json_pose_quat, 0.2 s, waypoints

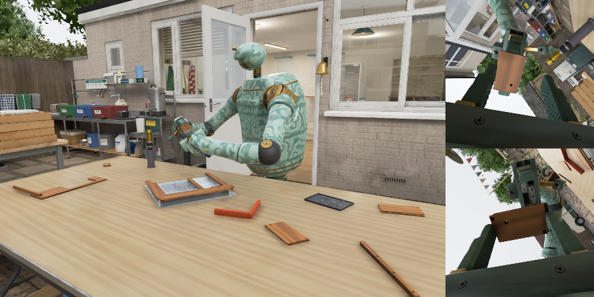R 458 -12 992, 0 100 0, -50 1 -87, 67. L 460 46 967, 0 -100 0, 86 0 -51, 59. Base. Camera 701 1446 1182, -27 -94 -19, -96 28 -2
{"right": {"position": [0.458, -0.012, 0.992], "rotation": [0.685, -0.682, 0.182, 0.181], "gripper": 0.067}, "left": {"position": [0.460, 0.046, 0.967], "rotation": [0.351, 0.352, 0.615, -0.612], "gripper": 0.059}, "base": [0.000, 0.000, 0.000]}

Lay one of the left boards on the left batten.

{"right": {"position": [0.459, -0.012, 0.973], "rotation": [0.684, -0.683, 0.182, 0.182], "gripper": 0.063}, "left": {"rotation": [0.352, 0.352, 0.615, -0.612]}}
